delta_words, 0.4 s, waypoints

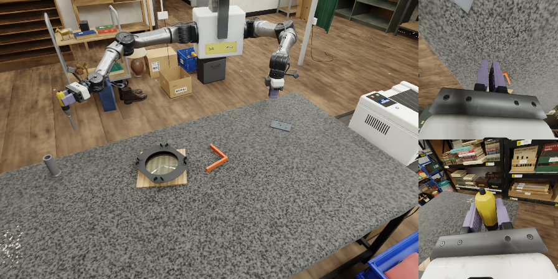R -646 624 1005, -60 7 -80, -80 0 60, 30. L 314 666 1123, 1 100 3, 5 3 -100, 8. Base. Camera 942, 0 65 76, 100 0 0

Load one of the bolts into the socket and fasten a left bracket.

R right 1 up 2 near 3 tipaway 0 close 30 L up 1 near 3 tipaway 0 open 1 B498499532
